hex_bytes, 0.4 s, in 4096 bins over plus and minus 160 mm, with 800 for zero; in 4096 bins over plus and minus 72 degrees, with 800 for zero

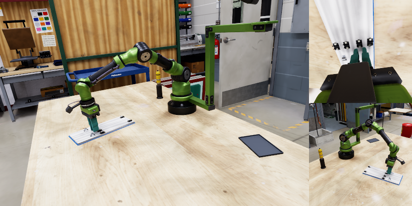R -332 439 942, 5 100 5, 67 1 -74, 13. Camera 473, -3 33 94, 100 8 0

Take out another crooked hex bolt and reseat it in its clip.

7FE8027E9800800800DC0
